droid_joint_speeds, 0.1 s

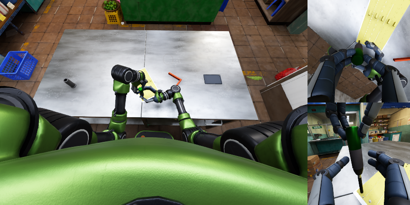R joints -14 3 77 91 -108 -12, 423 101 887, 16 98 7, 99 -16 -1, 44, tips 0 -32 145, 12 30 147, -12 29 146. L joints -12 -2 136 20 -98 157, 422 111 948, 0 0 -100, 71 -70 0, 18, tips 0 18 142, 12 -16 144, -12 -20 145. Torso joints 597. Base. Camera 88 3 1577, 36 2 -93, 6 -100 0

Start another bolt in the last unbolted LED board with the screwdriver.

[-0.04, -0.11, 0.38, -0.25, 0.07, 0.35, 0.81, 0.000, 0.080, -0.020, 0.000, -0.060, -0.010, 0.000, -0.060, -0.010, 0.00, 0.00, 0.00, 0.00, 0.00, 0.00, 0.97, 0.000, 0.000, 0.000, 0.000, 0.000, 0.000, 0.000, 0.000, 0.000, 0.000, 0.000, 0.000, 0.00]
